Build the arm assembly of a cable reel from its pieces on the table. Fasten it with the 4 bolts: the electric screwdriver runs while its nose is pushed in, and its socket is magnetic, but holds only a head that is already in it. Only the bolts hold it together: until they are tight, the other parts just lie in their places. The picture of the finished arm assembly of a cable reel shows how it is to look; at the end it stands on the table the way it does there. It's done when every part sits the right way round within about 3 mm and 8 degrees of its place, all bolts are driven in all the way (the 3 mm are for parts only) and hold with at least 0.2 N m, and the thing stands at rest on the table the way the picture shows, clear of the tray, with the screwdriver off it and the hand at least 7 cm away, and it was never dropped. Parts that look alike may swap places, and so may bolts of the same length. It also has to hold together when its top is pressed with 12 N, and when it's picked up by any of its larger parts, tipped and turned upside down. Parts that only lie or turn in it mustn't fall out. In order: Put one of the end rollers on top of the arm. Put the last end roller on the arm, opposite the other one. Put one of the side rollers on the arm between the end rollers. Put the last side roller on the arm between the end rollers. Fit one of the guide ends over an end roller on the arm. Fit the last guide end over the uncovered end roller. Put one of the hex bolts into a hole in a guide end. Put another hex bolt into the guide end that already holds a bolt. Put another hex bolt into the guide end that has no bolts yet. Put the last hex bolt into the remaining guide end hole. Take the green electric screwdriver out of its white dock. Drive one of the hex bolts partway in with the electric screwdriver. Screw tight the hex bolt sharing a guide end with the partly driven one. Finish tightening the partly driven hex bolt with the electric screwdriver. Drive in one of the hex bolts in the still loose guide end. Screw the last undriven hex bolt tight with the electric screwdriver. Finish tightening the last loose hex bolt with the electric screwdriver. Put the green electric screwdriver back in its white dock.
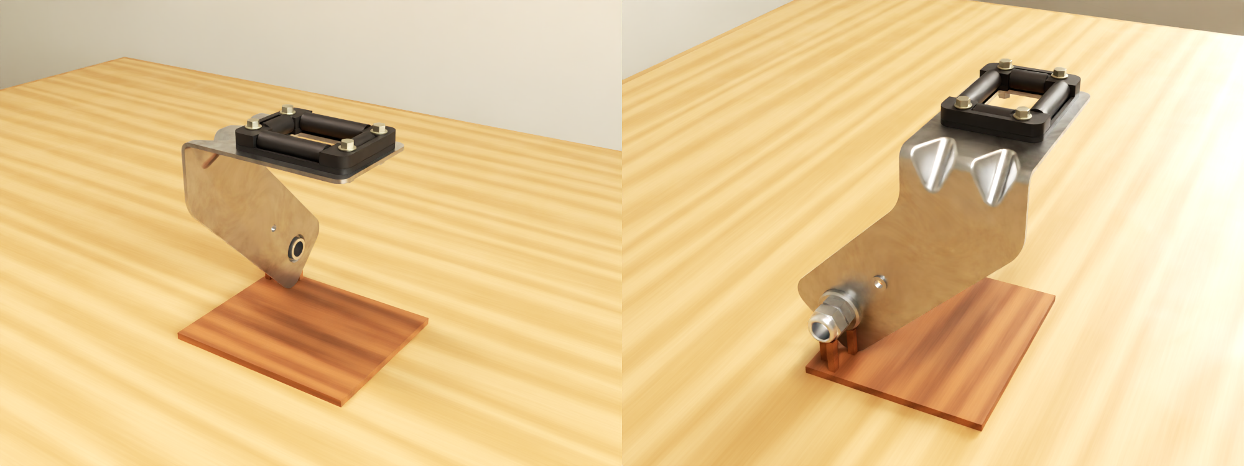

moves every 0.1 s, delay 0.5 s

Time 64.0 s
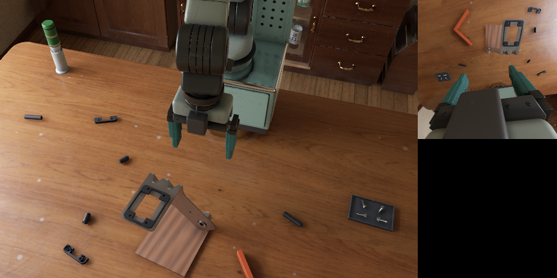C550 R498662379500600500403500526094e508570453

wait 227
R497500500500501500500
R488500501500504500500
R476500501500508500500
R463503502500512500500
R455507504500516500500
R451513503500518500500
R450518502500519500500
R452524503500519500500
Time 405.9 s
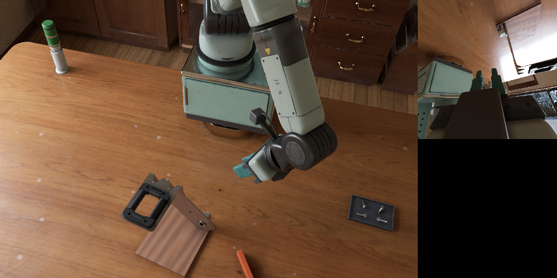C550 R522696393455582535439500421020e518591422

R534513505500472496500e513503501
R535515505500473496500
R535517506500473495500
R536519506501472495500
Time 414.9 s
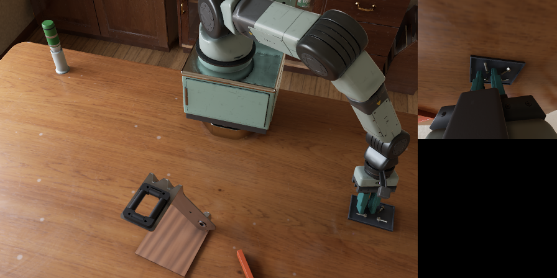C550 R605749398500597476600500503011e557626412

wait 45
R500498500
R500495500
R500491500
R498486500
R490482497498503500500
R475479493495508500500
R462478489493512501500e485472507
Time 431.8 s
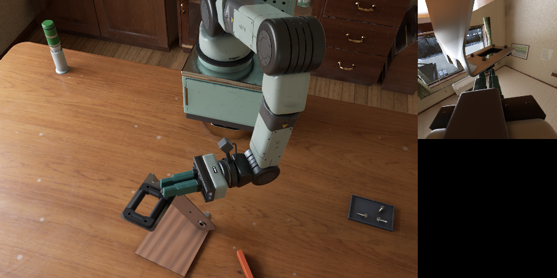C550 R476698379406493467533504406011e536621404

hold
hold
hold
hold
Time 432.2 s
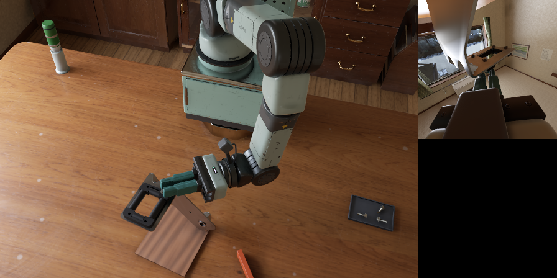C550 R476698380406492466533504406011e536621404

hold
hold
hold
hold
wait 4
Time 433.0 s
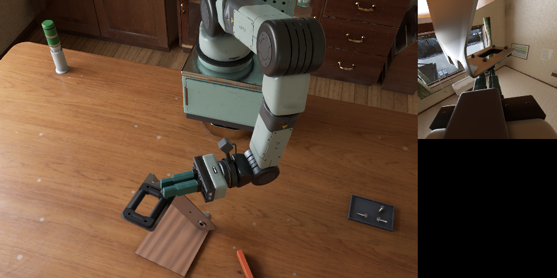C550 R476698380406492466533504406011e536621404

hold
hold
hold
hold
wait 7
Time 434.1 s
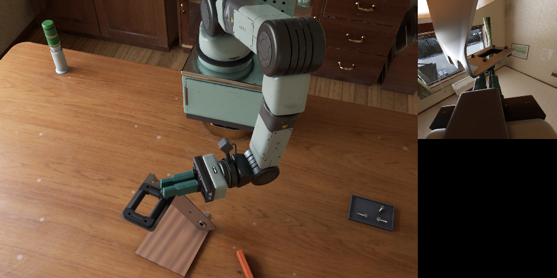C550 R476698380406492466533504406011e536621404

hold
hold
hold
hold
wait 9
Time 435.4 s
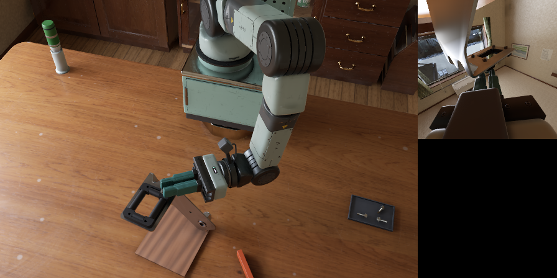C550 R476698380406492466533504406011e536621404

hold
hold
hold
hold
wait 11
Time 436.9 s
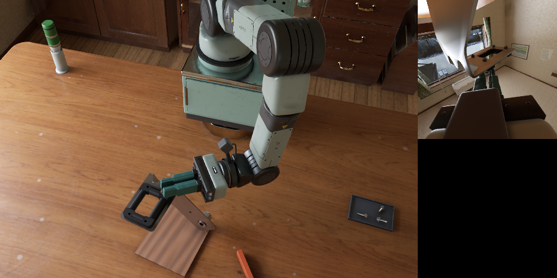C550 R476698380406492466533504406011e536621404

hold
hold
hold
hold
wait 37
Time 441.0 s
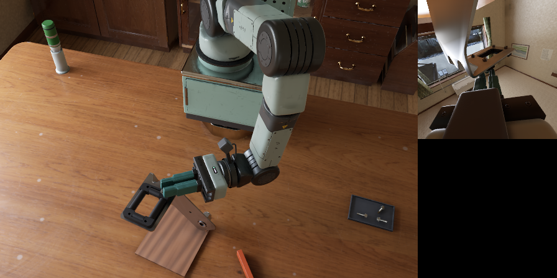C550 R476698380406492466533504406011e536621404

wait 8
R500500500500500500515
R500500500500500500509
hold
hold
hold
hold
R500499500
R500496499
R501492499
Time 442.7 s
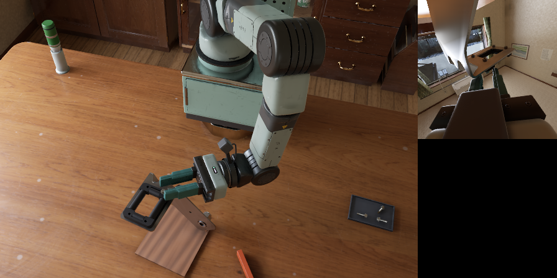C550 R476698380406492466533504406020e536621404

R504489500500501500500
R510491502501505498500
R519499505501512494500
R527507508501519490500
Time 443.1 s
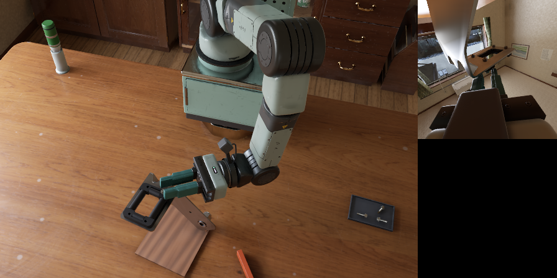C550 R476698380406492466533504406020e536621404

R535512509501523488500
R540514510501525487500
R541515510500525487500
R541515510499525487500
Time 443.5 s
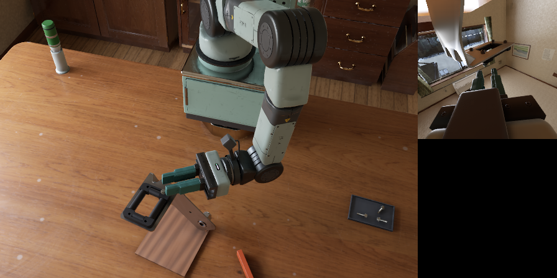C550 R479694380404495472528504404020e537616407

R542515511497525488500
R543516511496525488500
R544517509495525488500e495515492
R545517508494525489500
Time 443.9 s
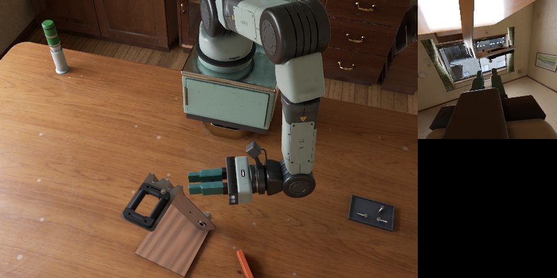C550 R492698383401510501500503400020e538615408

R544515507493526490500
R544515507492526490500
R544516507491525491500
R545516506490525492500
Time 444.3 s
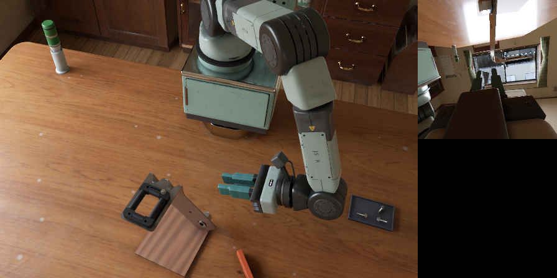C550 R511705388411529535465503407020e538620405

R547516506489525493500
R547516505489525494500
R548516505488525495500
R546515504488525496500
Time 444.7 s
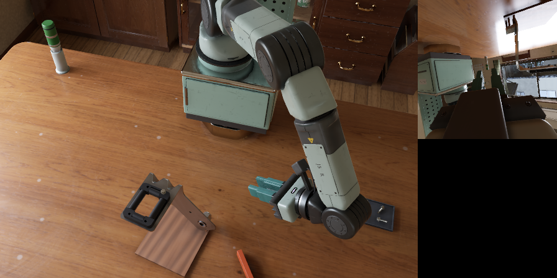C550 R533712391438549562430503428020e536626402

R546515503488525496500
R546515502487526497500
R546515502486526499500
R544515502487525501500
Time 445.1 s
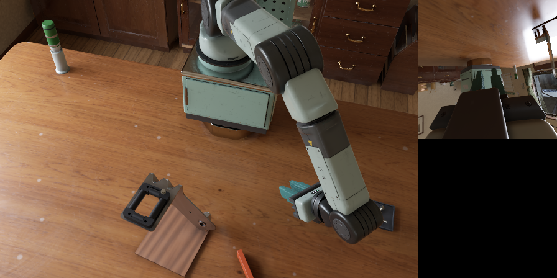C550 R553719394469564570409502458020e537626402

R544516501487525502500
R543516500487525503500
R542516500487525503500
R540515499488525504500
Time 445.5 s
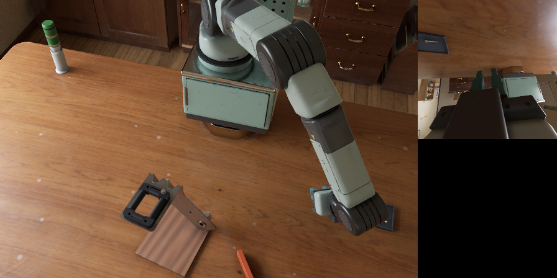C550 R571724395494576565401502489020e537624404

R539514500489524506500
R535513500490522506500
R527512499491519505500
R519511499493515505500
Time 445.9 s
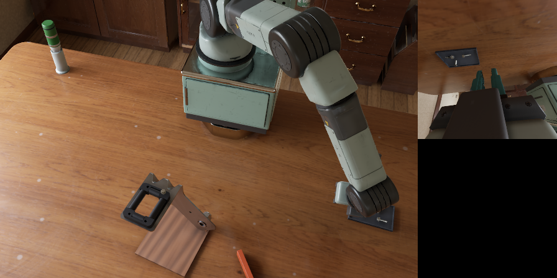C550 R592731395514588545404500529020e547620409

R512511500495510504500
R506509500497506502500
R501505500
hold
